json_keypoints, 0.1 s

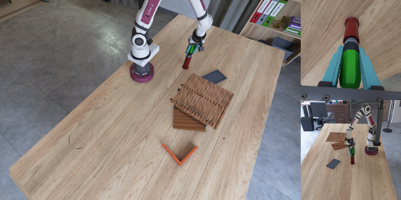R 223 238 133, -17 23 -96, -81 -58 0, 31. Camera 410 -489 725, -28 41 -87, 82 57 0
{"arm": {"points": [242.4, 209.6, 247.9, 243.2, 252.4, 133.0, 202.0, 222.9, 132.9]}}

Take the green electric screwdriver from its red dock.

{"arm": {"points": [242.6, 209.6, 269.9, 230.8, 243.5, 155.0, 214.4, 231.7, 155.0]}}
